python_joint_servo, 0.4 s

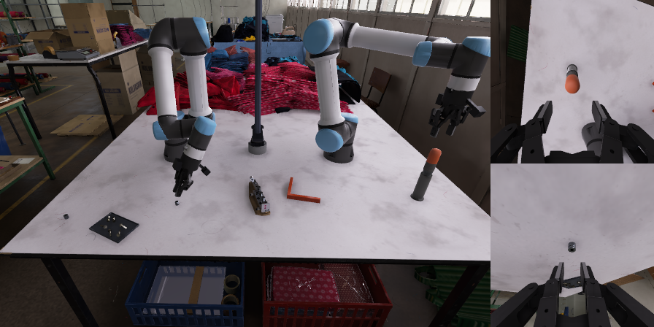R joints 13 6 139 155 118 70, 451 -313 72, 25 -43 -87, 86 50 0, 26. L joints -54 -15 110 96 90 -39, 394 647 295, 0 0 -100, 26 -97 0, 60. Camera 1267 -17 686, -85 -3 -52, -3 100 -1
right.servo_j([0.219, 0.110, 2.425, 2.705, 2.065, 1.220])
right.gripper.move(0.026)
left.servo_j([-0.936, -0.259, 1.929, 1.667, 1.571, -0.673])
left.gripper.move(0.060)

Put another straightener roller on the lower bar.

right.servo_j([0.224, 0.223, 2.456, 2.852, 2.071, 1.226])
